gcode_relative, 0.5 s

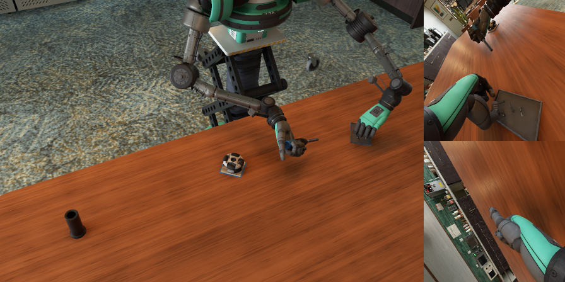R 578 -123 900, 87 26 42, 49 -33 -81, 0, tips 65 95 80, 22 47 79, 5 46 78, -11 43 76, -30 53 79. L 542 192 791, 0 -1 -100, -13 99 -1, 3, tips 18 -34 106, 18 -60 107, 7 -43 74, -10 -40 66, -21 -39 60. Base. Camera 1253 -804 1810, -63 32 -70, 44 90 2

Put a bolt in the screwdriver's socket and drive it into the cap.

T2 G91 G1 X-0.3 Y1.7 Z-26.7 A0.0 B0.2 C2.1 S3.5
T2 M100 (thumb) 0.1 2.2 1.5
T2 M100 (index) 0.1 -2.1 1.6
T2 M100 (middle) -0.5 0.0 1.7
T2 M100 (ring) 0.0 -0.1 1.4
T2 M100 (little) 0.6 1.1 0.6
